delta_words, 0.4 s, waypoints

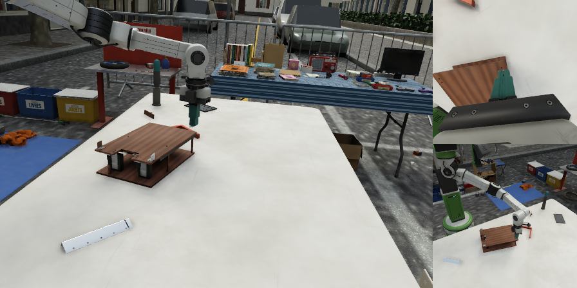R -52 383 1182, 0 100 0, 93 0 -38, 0. Base. Camera 1266, 2 36 93, 100 -7 0

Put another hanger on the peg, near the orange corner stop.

R left 2 down 20 close 1
